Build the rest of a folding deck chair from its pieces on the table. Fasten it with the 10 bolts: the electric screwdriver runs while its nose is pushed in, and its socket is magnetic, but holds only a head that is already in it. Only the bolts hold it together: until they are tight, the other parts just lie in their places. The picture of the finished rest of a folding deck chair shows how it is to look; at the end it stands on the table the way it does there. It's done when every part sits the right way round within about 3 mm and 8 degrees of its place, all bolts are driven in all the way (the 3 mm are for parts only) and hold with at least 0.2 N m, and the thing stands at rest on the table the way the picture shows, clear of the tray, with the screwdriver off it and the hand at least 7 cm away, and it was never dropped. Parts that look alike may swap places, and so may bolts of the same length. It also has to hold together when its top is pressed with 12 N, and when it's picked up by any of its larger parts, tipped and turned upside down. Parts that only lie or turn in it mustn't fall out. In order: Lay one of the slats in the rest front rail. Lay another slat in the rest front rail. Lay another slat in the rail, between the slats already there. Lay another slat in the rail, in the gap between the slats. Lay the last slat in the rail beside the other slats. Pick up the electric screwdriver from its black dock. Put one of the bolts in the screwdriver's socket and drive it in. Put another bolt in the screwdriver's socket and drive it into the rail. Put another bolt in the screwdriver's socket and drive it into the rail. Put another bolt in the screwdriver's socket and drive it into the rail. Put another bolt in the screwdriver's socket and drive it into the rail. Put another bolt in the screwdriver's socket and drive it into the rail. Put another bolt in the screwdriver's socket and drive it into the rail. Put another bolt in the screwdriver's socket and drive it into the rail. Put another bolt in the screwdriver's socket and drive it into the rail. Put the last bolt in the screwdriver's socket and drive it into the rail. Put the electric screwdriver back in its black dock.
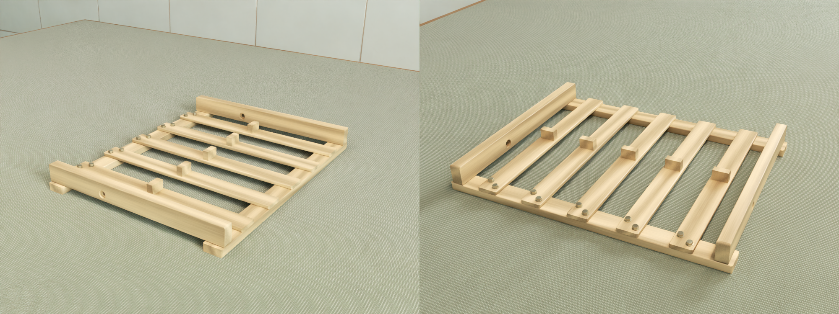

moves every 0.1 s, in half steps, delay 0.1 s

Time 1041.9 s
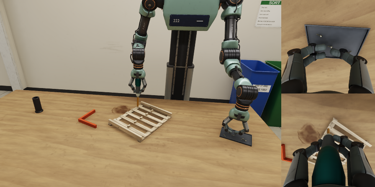C525 R496618511498600499600502492021t500480645i512520646m488516646e498560591 L622646441494600497585504447009t500513630i512487631m488487630e633563516

L498498500498548502500
L498498502499548504500
L498500502499548504500
L498500500499546504500
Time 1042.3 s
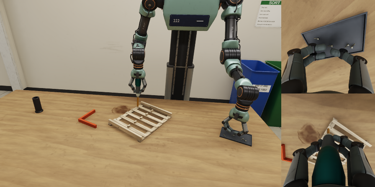C525 R496618511498600499600502492021t500480645i512520646m488516646e498560591 L622646441491600499562505422009t500513630i512487631m488487630e634563515

L498500500498548502500
L498502500496548503500
L496504503497544505500
L498508502499534504500
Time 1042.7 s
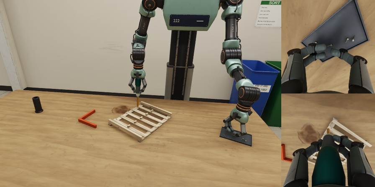C525 R496618511498600499600502492021t500480645i512520646m488516646e498560591 L622646441489599501536505407009t500513630i512487631m488487630e634562514

L498510502498522502500
Rm500484493 L498510500498512500500
L498510500
hold
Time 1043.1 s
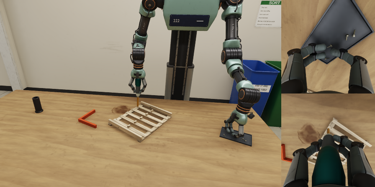C525 R496618511498600499600502492021t500480645i512520646m488516646e498560591 L622649441487599502514504401009t500513630i512487631m488487630e634562513

hold
L500498502
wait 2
Ri500482493
L500500502
L500502502
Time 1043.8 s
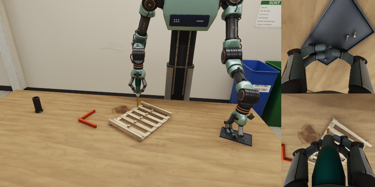C525 R496618511498600499600502492021t500480645i512520646m488516646e498560591 L622650441488599502514504401009t500513630i512487631m488487630e634561512

L500504502
L498502500
L498504500t500501500
Lt500499500i500501500m500501500
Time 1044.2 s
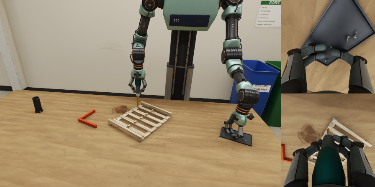C525 R496618511498600499600502492021t500480645i512520646m488516646e498560591 L622650441488599502514504401008t500513630i512488630m488487630e634561512

Lt500496500i500504500m500505500
Li500504501
Lt500496500i500504501m500505500
Lt500497501i500504501m500505500
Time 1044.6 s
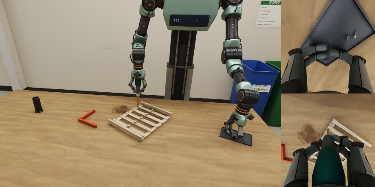C525 R496618511498600498600502492021t500480645i512520646m488516646e498560591 L621650441488599502514504401002t500510629i512491630m488491630e634561512

Lt500497501i500504501
L500504502t500501500i500500501m500501500
Lt500498499i500501500m500502499
hold
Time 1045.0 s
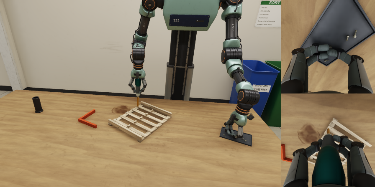C525 R496618511498600498600501492021t500480645i512520646m488516646e498560591 L621650441488599502514504401000t500507629i512495630m488495631e634561512

Lt500498499i500501500m500502499
hold
L500502502
hold
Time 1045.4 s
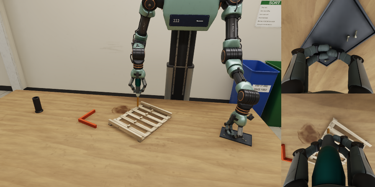C525 R496618511498600498600501492021t500480645i512520646m488516646e498560591 L621651441488599502514504401000t500506628i512495629m488496630e634561512

hold
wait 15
L500500502
L500496502
L500492502
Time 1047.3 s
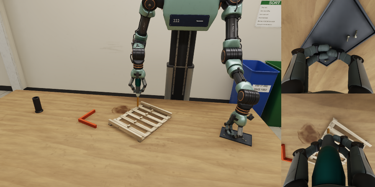C525 R496618511498600498600501492021t500480645i512520646m488516646e498560591 L621651441488599502514504401000t500506628i512495629m488496630e634561512

L500484502i500501500
L500480502m500502499
L500478502
L496476501502496502500
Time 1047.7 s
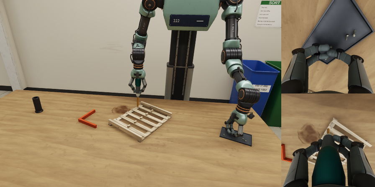C525 R496618511498600499600502492021t500480645i512520646m488516646e498560591 L622648442488599502514504401000t500506628i512495629m488496630e634562513

L492472499505484503500t500498499
L486474500505468505500
L476478500509448507500
L470486501511434508500
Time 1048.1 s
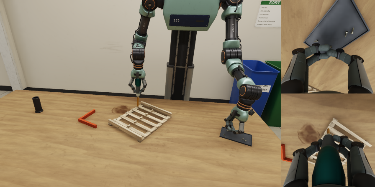C525 R496618511498600499600502492021t500480645i512520646m488516646e498560591 L621644441486599503521506402000t500506628i512495629m488496630e634562514

L467490497514428510500
L465492500516424512500
L465492498520426511500
L467492499522426511500
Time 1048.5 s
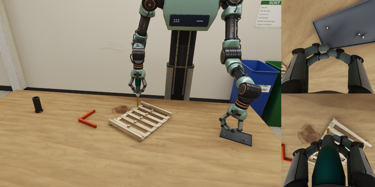C525 R496618511498600499600502492021t500480645i512520646m488516646e498560591 L613641441477597503567518428000t500505628i512495629m488496630e633562514

L467490497522426511500
L467492499524428508500
L465492500526428510500
L465492500528426510500
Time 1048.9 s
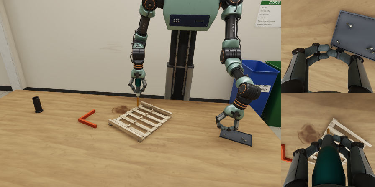C525 R496618511498600499600502492021t500480645i512520646m488516646e498560591 L606639440468595504591532475000t500505628i512495629m488496630e632561512

L465492500530426509500
L465492500532428509500
L465492500532430509500
L465490500534430509500
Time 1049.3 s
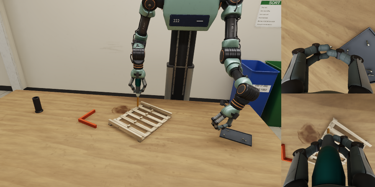C525 R496618511498600499600502492021t500480645i512520646m488516646e498560591 L598638440460591505588537530000t500505628i512495629m488496630e631561511

L465490500536432508500
L467492499538434508500
L467494499542432507500
L467494499542434507500
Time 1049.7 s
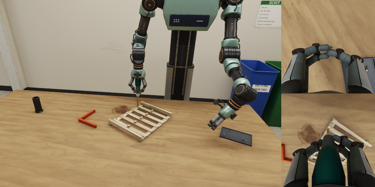C525 R496618511498600499600502492021t500480645i512520646m488516646e498560591 L591636439452587506560528575000t500505628i512495629m488496630e629560510

L465492500544434507500
L465492500544436507500
L465492500544438509500
L465494500546440509500
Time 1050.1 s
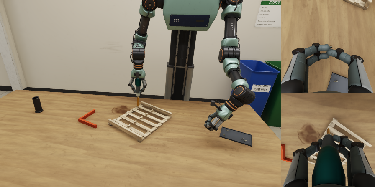C525 R496618511498600499600502492021t500480645i512520646m488516646e498560591 L584635438444582508517502599000t500505628i512495629m488496630e628559508

L467492499550440506500
L467492499552442506500
L467492499550444506500
L471494499543452505500
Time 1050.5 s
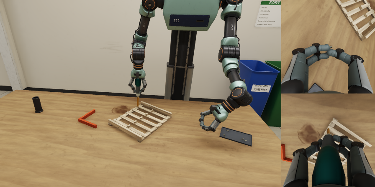C525 R496618511498600499600502492021t500480645i512520646m488516646e498560591 L577634438436576510476468592000t500505628i512495629m488496630e626557505

L480496499531466505500
L488496502519480503500
hold
hold
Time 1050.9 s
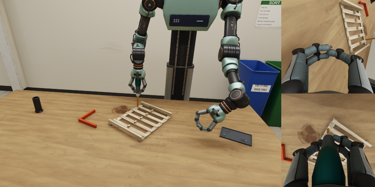C525 R496618511498600499600501492021t500480645i512520646m488516646e498560591 L573633437431572510456447573000t500505628i512495629m488496630e625556503

L500500500500500500500
hold
L500498500
hold
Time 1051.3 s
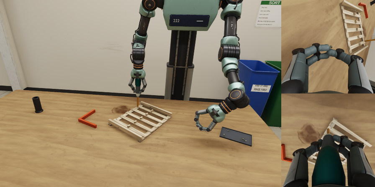C525 R496618511498600498600502492021t500480645i512520646m488516646e498560591 L572633437431571510455446571000t500505628i512495629m488496630e625556503

hold
hold
hold
hold
hold
hold
hold
hold
hold
hold
hold
hold
Rt500522491
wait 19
R499510504t500516494i500487496m500488496
Rt500505499i500496499m500497499
Rt500499500i500501500m500501500
Rt500498500i500502500m500502500
Rt500497500i500503500m500503500
Rt500497500i500503500m500503500
